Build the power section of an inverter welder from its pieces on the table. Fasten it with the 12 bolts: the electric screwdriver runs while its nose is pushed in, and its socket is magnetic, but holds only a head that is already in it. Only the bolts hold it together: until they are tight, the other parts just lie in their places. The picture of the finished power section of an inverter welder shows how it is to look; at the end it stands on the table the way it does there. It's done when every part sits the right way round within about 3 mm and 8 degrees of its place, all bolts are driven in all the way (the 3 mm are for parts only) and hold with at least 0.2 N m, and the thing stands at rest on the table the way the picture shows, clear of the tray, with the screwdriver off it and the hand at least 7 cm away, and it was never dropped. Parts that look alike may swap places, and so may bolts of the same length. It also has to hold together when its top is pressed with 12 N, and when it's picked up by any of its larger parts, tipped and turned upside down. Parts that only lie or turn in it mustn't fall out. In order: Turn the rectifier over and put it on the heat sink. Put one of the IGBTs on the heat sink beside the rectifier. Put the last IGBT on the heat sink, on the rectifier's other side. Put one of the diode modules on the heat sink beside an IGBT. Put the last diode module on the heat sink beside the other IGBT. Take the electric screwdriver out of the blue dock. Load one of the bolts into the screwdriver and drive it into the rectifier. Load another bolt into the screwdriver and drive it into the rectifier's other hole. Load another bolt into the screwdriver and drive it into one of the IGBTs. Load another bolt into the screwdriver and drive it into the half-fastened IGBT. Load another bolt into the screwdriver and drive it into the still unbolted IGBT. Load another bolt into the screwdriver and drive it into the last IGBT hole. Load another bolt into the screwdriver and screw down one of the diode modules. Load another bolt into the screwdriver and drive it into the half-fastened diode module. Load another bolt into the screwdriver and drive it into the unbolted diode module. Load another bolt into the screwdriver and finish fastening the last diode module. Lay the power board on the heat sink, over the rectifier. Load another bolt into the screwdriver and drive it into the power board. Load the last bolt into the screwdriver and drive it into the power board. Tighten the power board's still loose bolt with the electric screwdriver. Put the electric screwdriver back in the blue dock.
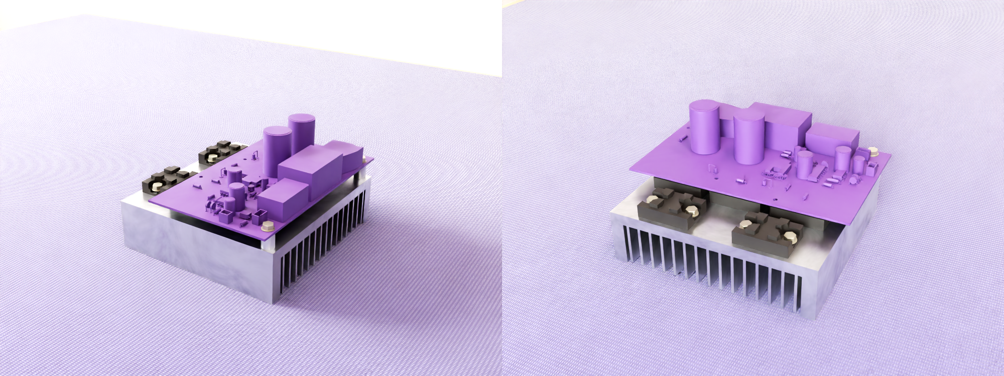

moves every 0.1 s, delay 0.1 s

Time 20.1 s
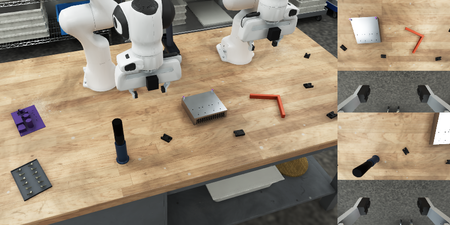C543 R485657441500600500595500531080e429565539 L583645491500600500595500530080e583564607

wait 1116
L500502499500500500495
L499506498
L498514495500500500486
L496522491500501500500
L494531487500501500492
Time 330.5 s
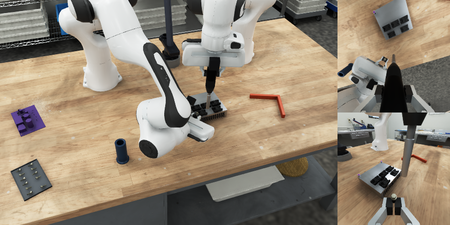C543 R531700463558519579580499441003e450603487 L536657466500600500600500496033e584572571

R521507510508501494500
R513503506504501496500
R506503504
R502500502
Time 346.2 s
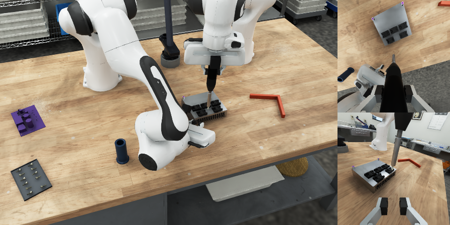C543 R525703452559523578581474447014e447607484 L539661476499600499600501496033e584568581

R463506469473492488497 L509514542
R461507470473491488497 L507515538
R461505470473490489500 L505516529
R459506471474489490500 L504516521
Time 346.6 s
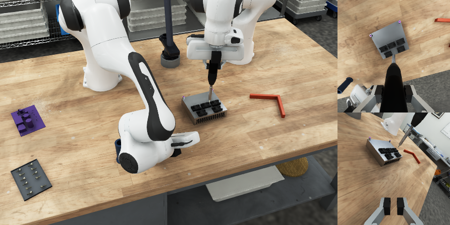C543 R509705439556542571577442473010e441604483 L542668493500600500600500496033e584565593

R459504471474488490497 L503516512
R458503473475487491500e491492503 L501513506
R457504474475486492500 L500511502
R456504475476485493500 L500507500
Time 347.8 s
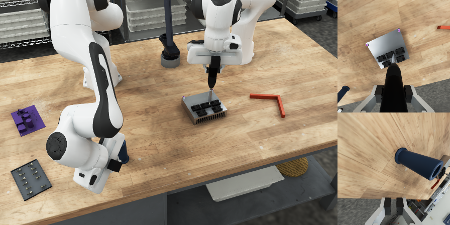C543 R452711411537584538531450581009e425594487 L543676498500600500600500496033e584565591

R451504490480478500500
R451504490480477500500
R449505492480476501500
R448505495480475503500
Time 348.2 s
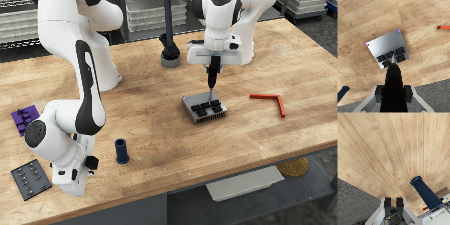C543 R432712406528593523500476597009e419591490 L543676498500600500600500496033e584565591

R448504496481475504500e490493507
R450504497482474505500
R453505498483474507500
R457505498484476507500
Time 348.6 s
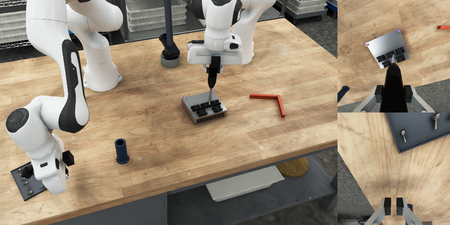C543 R410714405518598505463502593009e414589492 L543676498500600500600500496033e584565591

R465508500487479506500
R472510500490484505500
R482512500493489504500
R489512500496494503500
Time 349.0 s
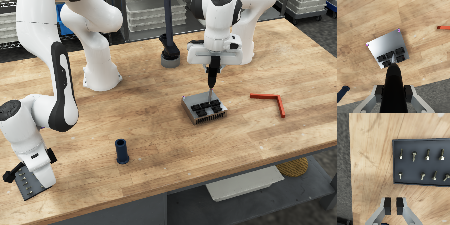C543 R396717404510599492438513577009e408590492 L543676498500600500600500496033e584565591

R495510501
R498507500
hold
R500501500499500500500
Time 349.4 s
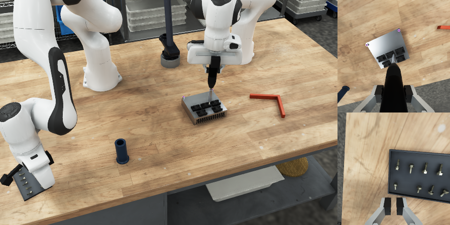C543 R394721404509599490435513575009e407592491 L543676498500600500600500496033e584565591

hold
R500500500500500500500
hold
R500500500
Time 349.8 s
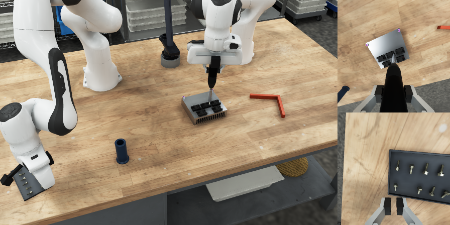C543 R394721404509599489435514575009e407592491 L543676498500600500600500496033e584565591

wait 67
R500501500
R500504501 L500500500
R500508501500501500500
R500511501 L500501501
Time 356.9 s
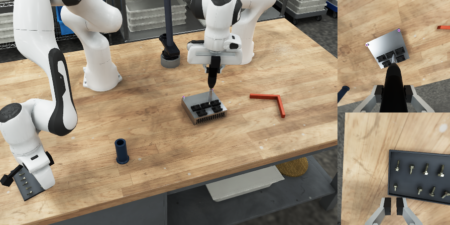C543 R394722404509599489435514575009e407592490 L543676498500600500600500496033e584565591

R500512500500501500500 L500501501
R500510500 L499502501
R500507500 L499502500
R500504500 L500502501
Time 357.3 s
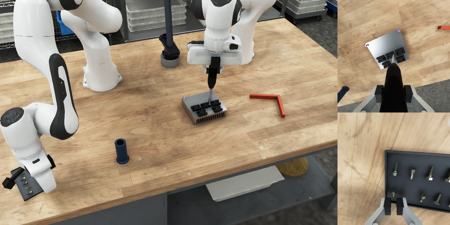C543 R394726404509599489436514576009e407595488 L543677498500600500600500496033e584565591

L500503500
R500500500 L500503500
L500503500
R500500501 L500502500
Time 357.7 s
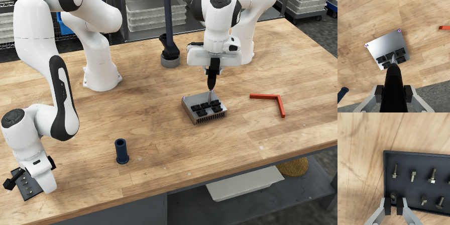C543 R394727404509599489436514575009e407595488 L543679498500600500600500496033e584566590

R499501501501500501500
R498501501502501502500 L500500500
R499501502504501503500
R499501502506501504500
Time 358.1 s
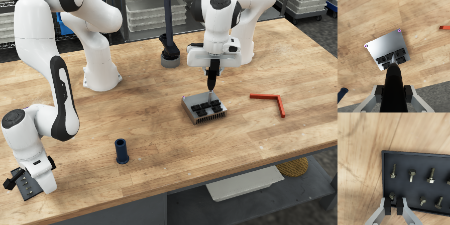C543 R394728405507599491436511576009e408595488 L543679498500600500600500496033e584566590

R499501501506502505500
R499501501505502505500
R500500500503501503500
R500500500502500501500
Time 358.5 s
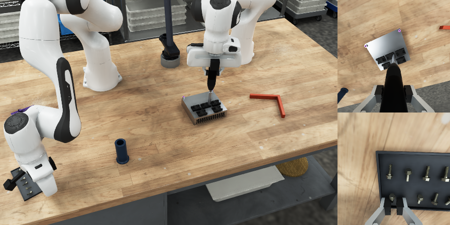C543 R393728406500600499438501578009e413596486 L543679498500600500600500496033e584566590

hold
hold
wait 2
R500500500500500500497 L500500500
L500501500
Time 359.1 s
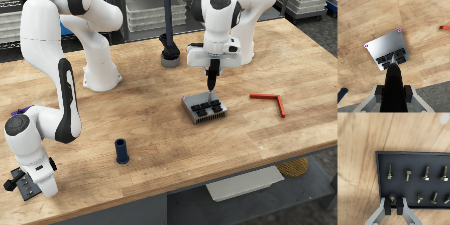C543 R393728406500600500438500578009e413596486 L543679498500600500600500496033e584566590

L500503500
L500505500
R500500500500500500497 L500506500
L500506500
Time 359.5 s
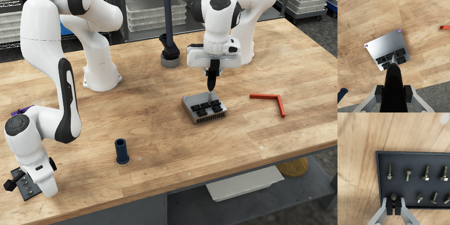C543 R393728405500600500438500578003e413596486 L543680498500600501600500496033e584566589

hold
R500500500500500500507 L500505500
hold
L500505501
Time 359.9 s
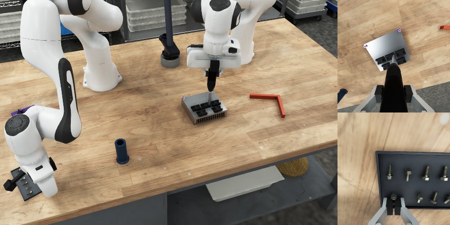C543 R393728405500600500438500578003e413596486 L543680498501600501600499496033e584566588

R500499500
R500497500 L500505501
R500494500
R500490500
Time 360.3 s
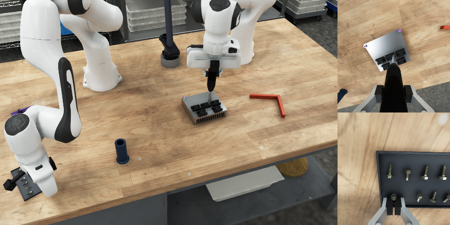C543 R393727406500600500438500578003e413595487 L543681498501600501600499496033e584566588

R500487499 L500505501
R499487499
R499489500
R500492500 L500505500
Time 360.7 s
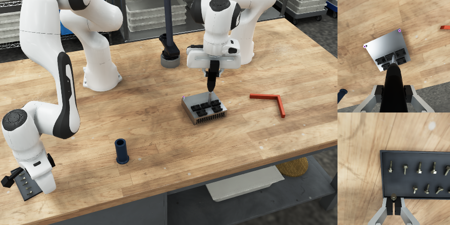C543 R393722405500600500438500578003e413593489 L543681498501600500600499496033e584566588

R501495499
L500505501
hold
hold
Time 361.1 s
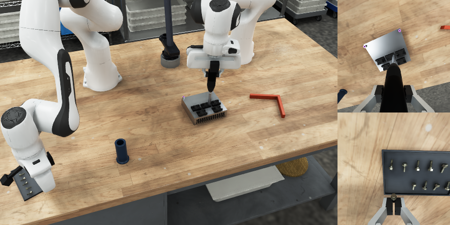C543 R394721405500600500438500578003e413592490 L543681498501600500600499496033e584566588

hold
hold
hold
hold
